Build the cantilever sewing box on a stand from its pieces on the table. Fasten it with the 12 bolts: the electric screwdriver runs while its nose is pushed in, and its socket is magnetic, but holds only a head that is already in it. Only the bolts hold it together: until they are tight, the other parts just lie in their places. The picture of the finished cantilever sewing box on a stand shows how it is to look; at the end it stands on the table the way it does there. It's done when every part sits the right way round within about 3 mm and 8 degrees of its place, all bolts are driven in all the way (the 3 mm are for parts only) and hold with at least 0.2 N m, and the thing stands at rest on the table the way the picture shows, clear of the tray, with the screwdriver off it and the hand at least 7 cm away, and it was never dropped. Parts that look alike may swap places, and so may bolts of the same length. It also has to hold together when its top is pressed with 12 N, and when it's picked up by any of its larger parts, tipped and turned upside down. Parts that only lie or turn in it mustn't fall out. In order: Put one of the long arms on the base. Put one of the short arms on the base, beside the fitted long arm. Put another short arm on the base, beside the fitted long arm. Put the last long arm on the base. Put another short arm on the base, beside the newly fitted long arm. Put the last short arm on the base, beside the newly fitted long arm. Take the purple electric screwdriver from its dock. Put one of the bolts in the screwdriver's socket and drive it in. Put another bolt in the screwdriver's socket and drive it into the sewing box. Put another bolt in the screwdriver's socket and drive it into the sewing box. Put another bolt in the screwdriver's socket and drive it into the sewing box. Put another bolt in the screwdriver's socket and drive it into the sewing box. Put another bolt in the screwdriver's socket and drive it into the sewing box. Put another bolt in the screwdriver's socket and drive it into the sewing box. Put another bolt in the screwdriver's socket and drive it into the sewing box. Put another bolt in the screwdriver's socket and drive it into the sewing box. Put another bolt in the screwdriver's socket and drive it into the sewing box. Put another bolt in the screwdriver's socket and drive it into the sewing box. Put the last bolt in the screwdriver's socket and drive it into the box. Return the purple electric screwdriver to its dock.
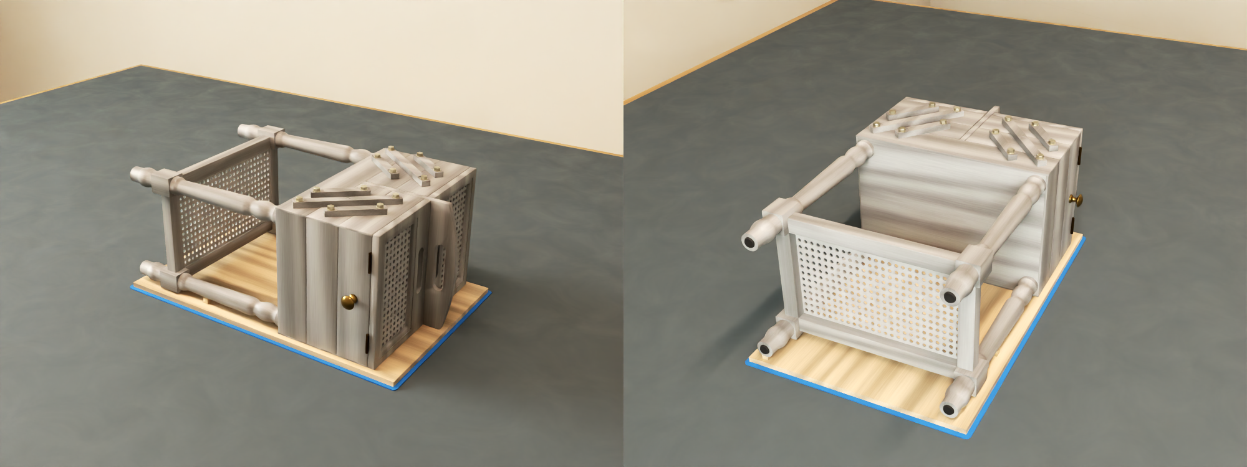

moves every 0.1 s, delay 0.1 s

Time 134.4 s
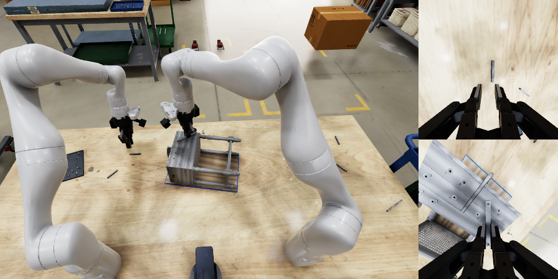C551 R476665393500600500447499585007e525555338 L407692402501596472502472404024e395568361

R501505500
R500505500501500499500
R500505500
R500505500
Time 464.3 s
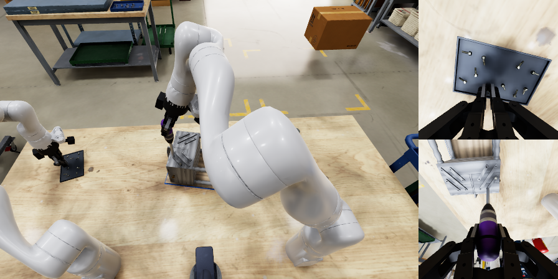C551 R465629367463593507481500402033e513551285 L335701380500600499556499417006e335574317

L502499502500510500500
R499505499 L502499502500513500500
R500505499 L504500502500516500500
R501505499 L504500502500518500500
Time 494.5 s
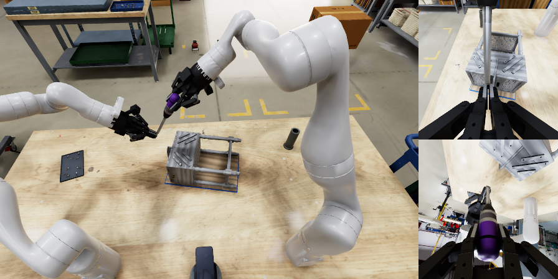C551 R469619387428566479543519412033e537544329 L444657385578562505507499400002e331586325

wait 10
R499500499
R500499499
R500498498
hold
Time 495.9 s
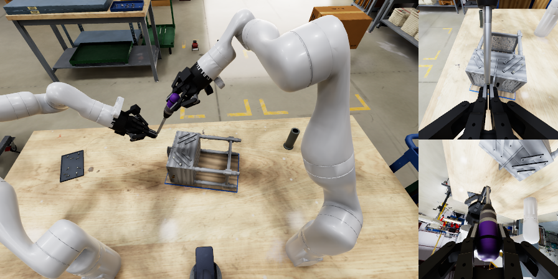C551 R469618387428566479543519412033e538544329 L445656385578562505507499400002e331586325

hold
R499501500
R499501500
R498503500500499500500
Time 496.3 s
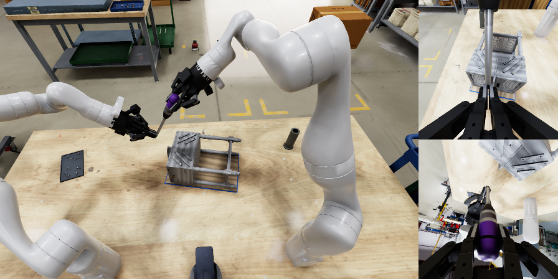C551 R468619386428566479543519412033e538544328 L445656385578562505507499400002e330586325

hold
hold
hold
hold
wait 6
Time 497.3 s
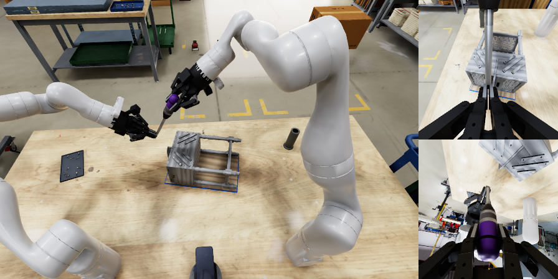C551 R468619386428566478544519412033e537544329 L444657385578562505507499400002e331586325

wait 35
L501499500500500499506
hold
hold
hold
R500498500500500501500
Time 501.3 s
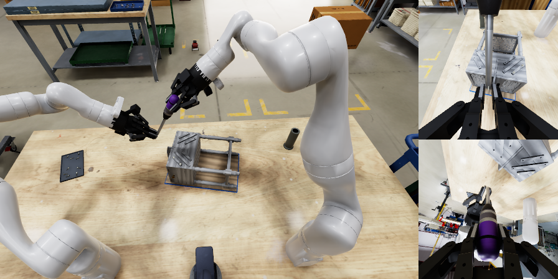C551 R468620386428566478544519412033e537544329 L445656385579562505507499400012e330586325

hold
L498500500
L496498500
L492495500
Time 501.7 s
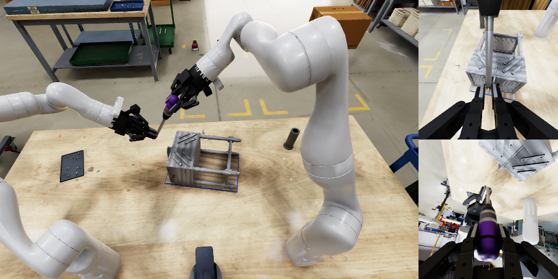C551 R468620386428566478544519412033e537544329 L445656385579562505507499400012e330586325

L487493499499499501500
R501499500 L481493498495496502500
R502497499500501500500 L475496498490492503500
R504495496499503498500 L470502497484487505500
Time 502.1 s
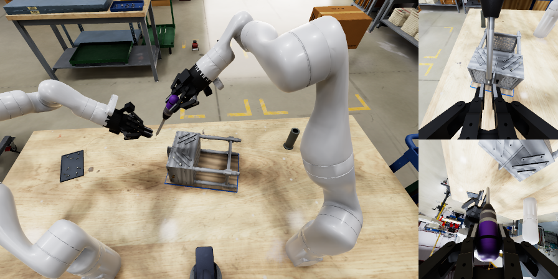C551 R468620386428566478544519412033e537544329 L439654385578563505509496401012e329584321

R506493491498506495500 L467509497479481507500
R509495484497510491500 L468513496477478508500
R510498478497514488500e501486458 L469514497478478508500
R510500475496516486500e496489451 L471513497479479508500e518476494
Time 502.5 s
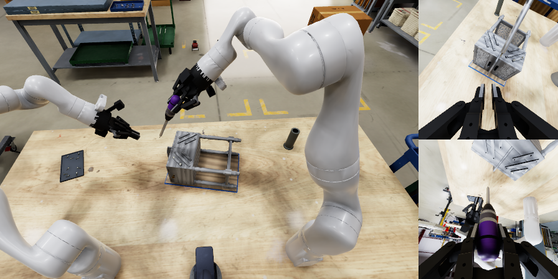C551 R470618382431570482537513408033e540540322 L426657383570571505535471411012e334573314

R509502474496517486500e496492453 L473511497482480507500
R509503476497517487500e498494456 L476510496485481507500
R509504477497516488500e497497459 L477510496486482507500
R509505478497517488500e494500460 L477511497486481507500
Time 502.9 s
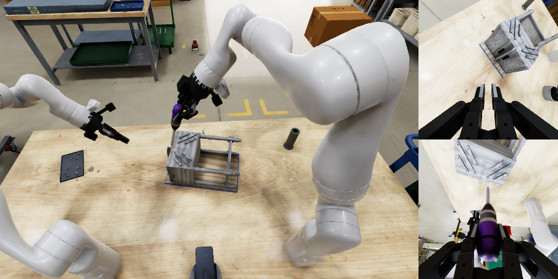C551 R474619372443582494515503401033e539537302 L414662382561579505563455436012e341564312

R508506478498517488500e489504460 L473512498485478507500
R507507478499516489500e484508460 L471513498484476508500
R506508482499513492500 L469515497483473509500
R505508486499510494500 L468515496484471510500
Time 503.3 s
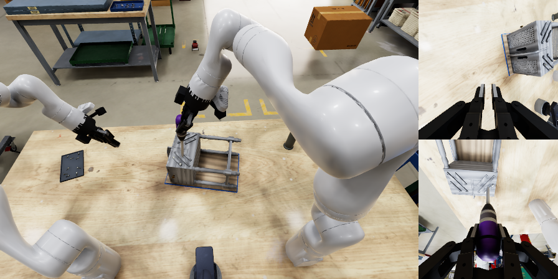C551 R478621362457590504491500400033e535538285 L403667380552585504582451471012e348557312

R503508492499506496500 L467515497485470510500
R501506497500502498500 L468515497486471509500
R501504500 L468515497488471509500
L468514498489471510500
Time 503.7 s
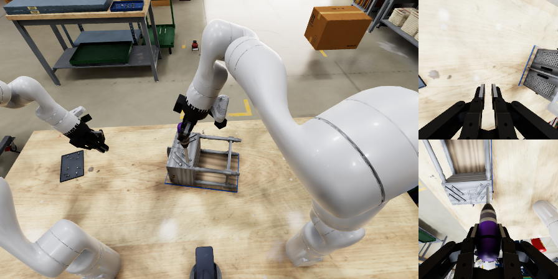C551 R479624358463593507481500402033e533539279 L389673379539592503590461519012e358551315

R501500500 L470513497490471510500
L470513497491471510500
L469514497492471509500
L470514498494472509500
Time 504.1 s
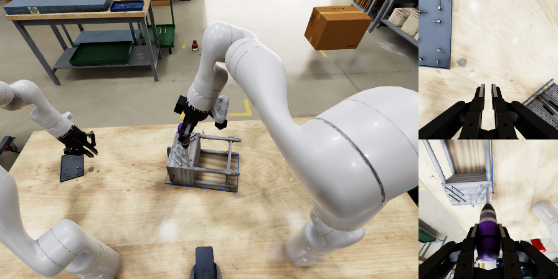C551 R480625358463593507481500402033e533539279 L376679377525597502576479561012e365548319

L471513498495472509500e512499512
L472514498495472509500
L471516498496471509500
L473519498497472509500
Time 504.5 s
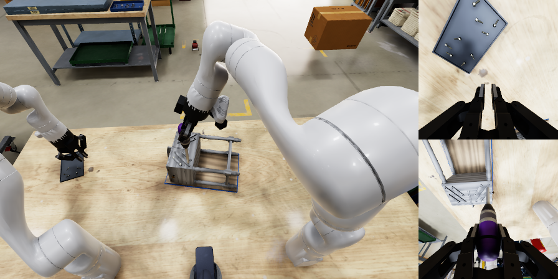C551 R480625358463593507481500402033e533539279 L364685377512599502545493589012e370548324

L479518498498478508500
L487517499498485506500
L494513500499493503500
L498509500500498501500
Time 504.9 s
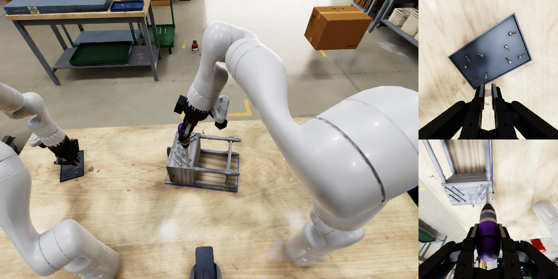C551 R480625358463593507481500402033e533539279 L355693376501600500514499599012e374551332

L500505499
hold
L500500500
hold
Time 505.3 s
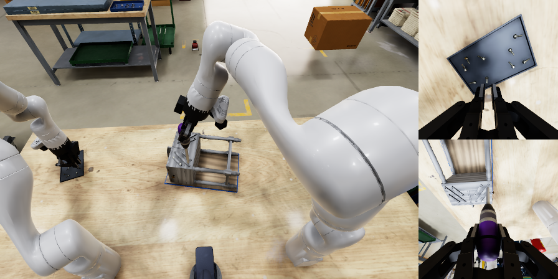C551 R480625358463593507481500402033e533539279 L354695376501600500512500599012e373552334

hold
hold
hold
hold
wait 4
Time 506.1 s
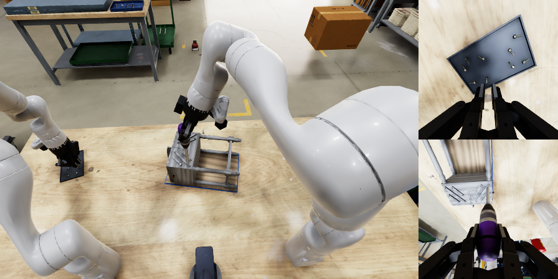C551 R480625358463593507481500402033e533539279 L354695376501600500512500599012e373552334

hold
hold
hold
hold
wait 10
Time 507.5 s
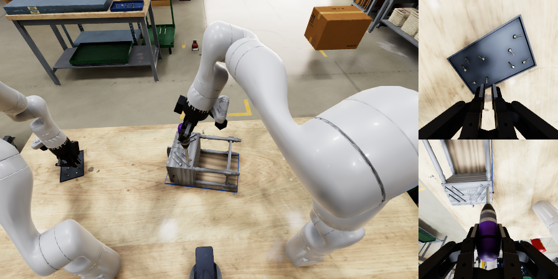C551 R480625358463593507481500402033e533539279 L354695376501600500512500599012e373552334

hold
hold
hold
hold
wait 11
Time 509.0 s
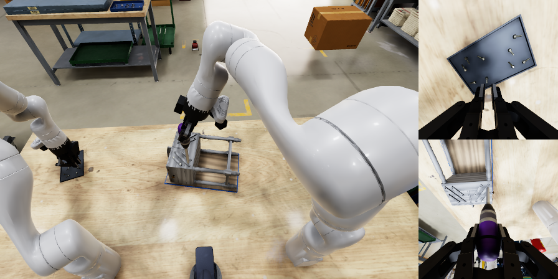C551 R480625358463593507481500402033e533539279 L354695376501600500512500599012e373552334

hold
hold
hold
hold
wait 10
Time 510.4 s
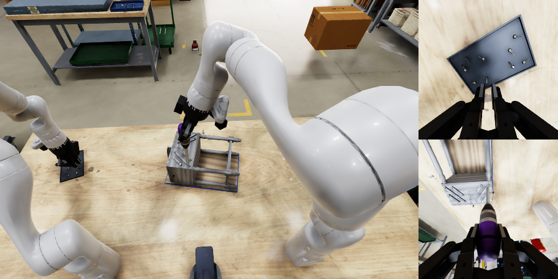C551 R480625358463593507481500402033e533539279 L354695376501600500512500599012e373552334

hold
hold
hold
hold
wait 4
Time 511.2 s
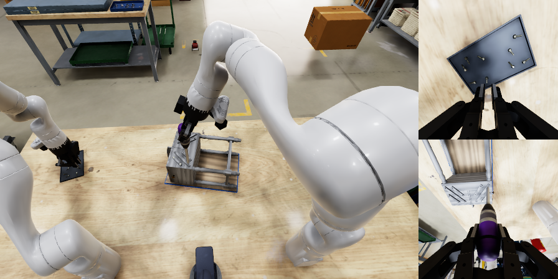C551 R480625358463593507481500402033e533539279 L354695376501600500512500599012e373552334

hold
hold
hold
hold
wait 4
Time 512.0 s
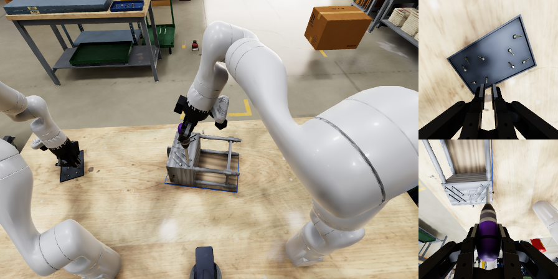C551 R480625358463593507481500402033e533539279 L354695376501600500512500599012e373552334

hold
hold
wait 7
L499501500
R501500499 L498503500
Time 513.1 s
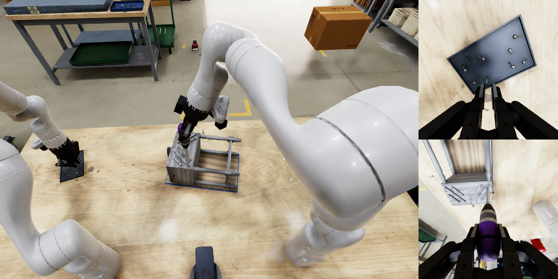C551 R480625358463593507481500402033e533539279 L354695376501600500512500599012e373552334

R501501498 L496505500
R500502499 L494506499
R500503500 L494507499
R501505500 L496507499
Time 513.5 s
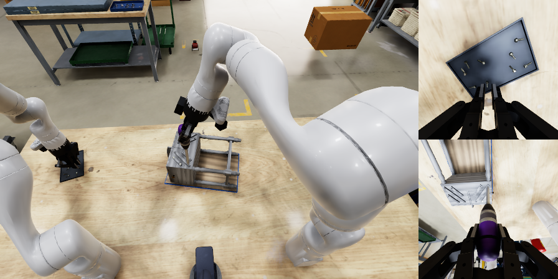C551 R480626358463592507481500402033e533539278 L352697376501600500512500599012e372553334

R501504500 L498506500
R500502500 L499504500
L500503500
L501503500
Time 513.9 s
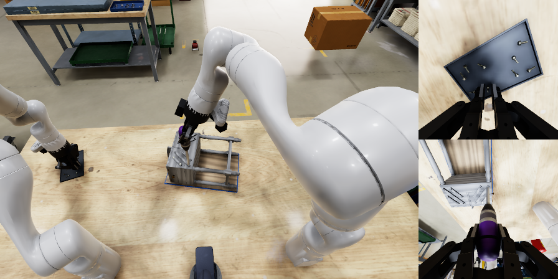C551 R480627358463593507481500402033e533539279 L351700376501600500512500599012e370555336

L501503499
L500503499
L500503500
L500503500
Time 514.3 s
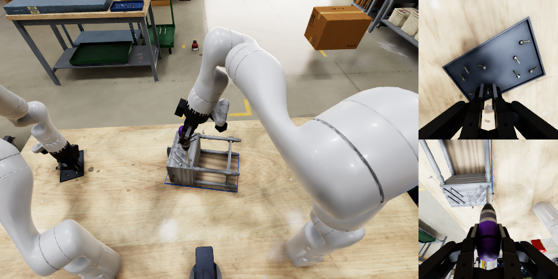C551 R480627358463593507481500402033e533539279 L352701376501600500512500599012e370555336

hold
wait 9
L500502500500500500494
R500500500
R500501500
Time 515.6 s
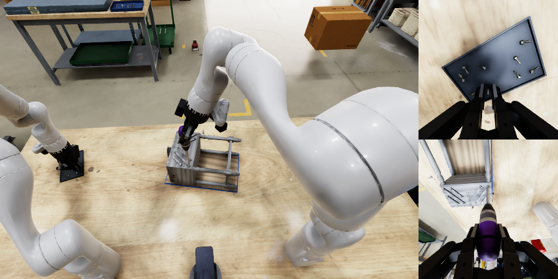C551 R480627358463593507481500402033e533539279 L352701376500600500512500599012e370556337

R501503500
R501504501
R500505501
R500507501 L501501499500500500497
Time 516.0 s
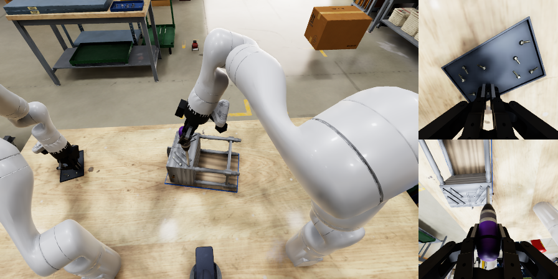C551 R480628358462592507481500402033e532539279 L351701376500600500512499599006e370556337

R500506500 L501501499500500500505
R500505500 L500501500
R500505499 L498500500
L496500500
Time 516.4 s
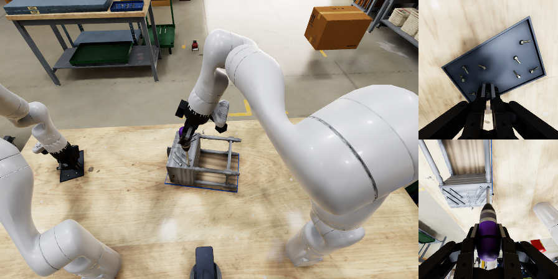C551 R480629358463592506481499402033e532540280 L352701376500600501512499599006e370556337

L494500500
R500504499 L493499500
L493499500
L494500500
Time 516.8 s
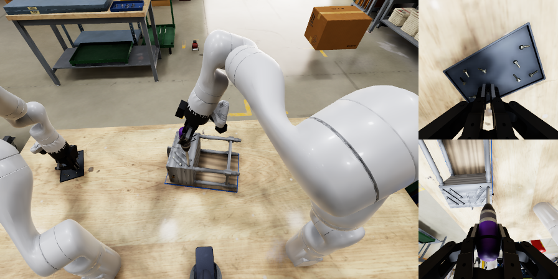C551 R480629358463592507481500402033e532540279 L349701376500600501512499599006e369556336

R501505500 L496501500
L498500500500500500514
R500505500 L499499500500500500506
hold
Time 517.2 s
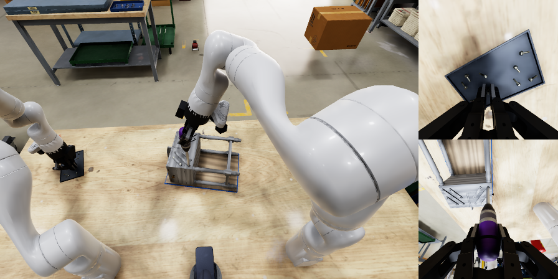C551 R480629358462592507481499402033e532539279 L348701376501600500512500599006e368557336

R500505500
R500505500
hold
hold
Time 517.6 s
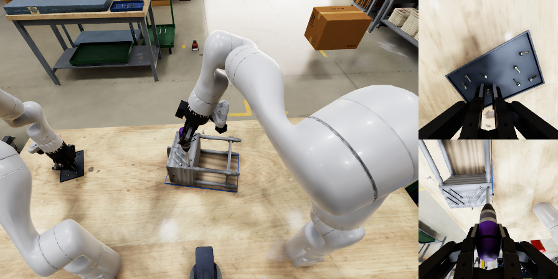C551 R480629358463592506481499402033e532540280 L348701376501600500512500599012e368556336

hold
hold
L501500500
L502500500e499500499
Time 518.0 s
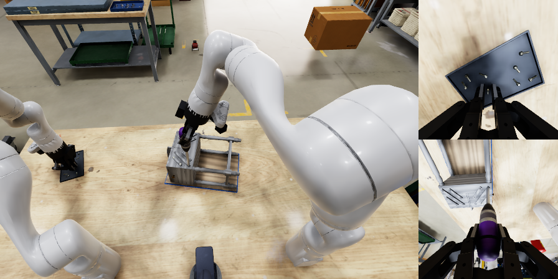C551 R480629358463593506481499402033e532540280 L348701376501600500512500599012e368556336

R500505500 L503500500
L504500500
L506501500
L506501499
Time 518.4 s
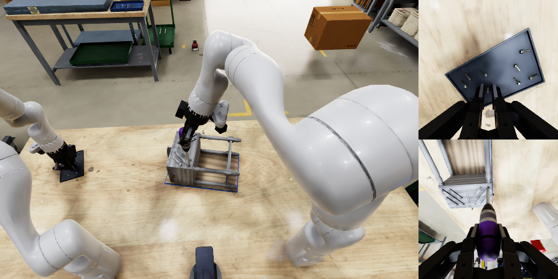C551 R480629358463593506481499402033e532540280 L349701376500600500512500599012e368556336

R500505499 L504501499
L503501500
R500505499 L503502500
hold
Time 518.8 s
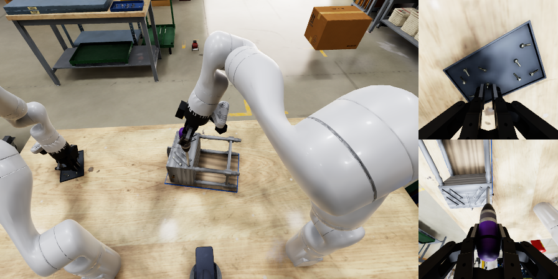C551 R480630358463592507481499402033e532540280 L350701375500600501512499599012e369556336

L502503500
L501503500500500500494
L501502500500500500494
L501502500500500500494
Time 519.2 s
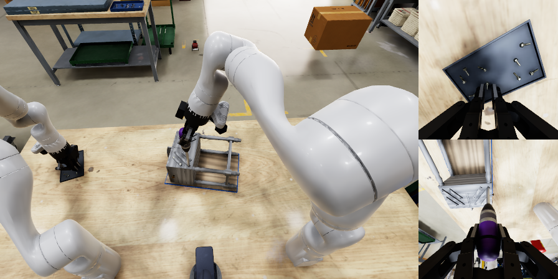C551 R480630358463592507481499402033e532540279 L351701375500600501512499599012e369556336

L501502500500500500494
hold
hold
hold
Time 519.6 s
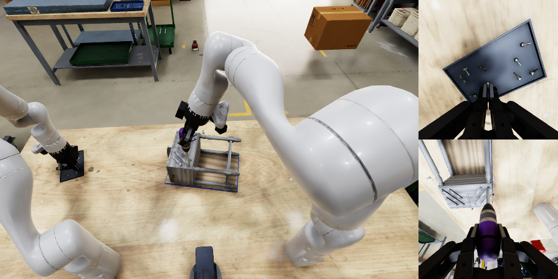C551 R480630358463592507481499402033e532540279 L351701375500600501512499599002e370556336

hold
hold
hold
R501505500
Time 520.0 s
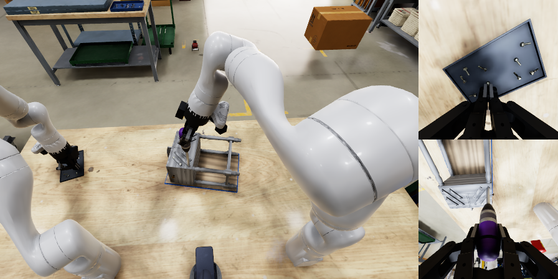C551 R480630358463592507481499402033e532540279 L351701375500600501512499599001e370556336

hold
R500504500
hold
hold
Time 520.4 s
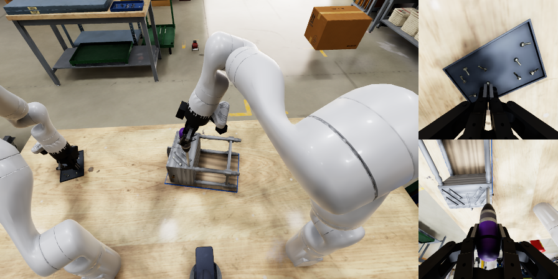C551 R480630358462592506482499402033e532539280 L351701375500600501512499599001e370556336

hold
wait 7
R500503500 L501500500
R499500500e495503497 L502496500
R500497500 L505490501500503499500
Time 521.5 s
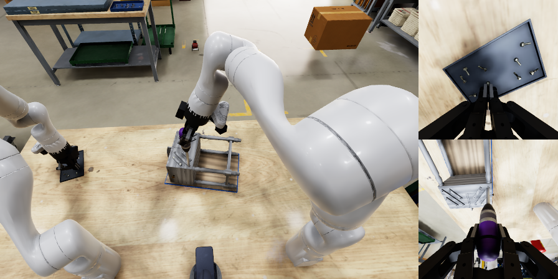C551 R480630358463592507481499402033e532540280 L351701375500600501512499599001e370556336

R500494500 L508484503500507498500
R500489500 L515480503501514496500
R500483501 L521479503502521493500
R500486499 L529480503503527492500
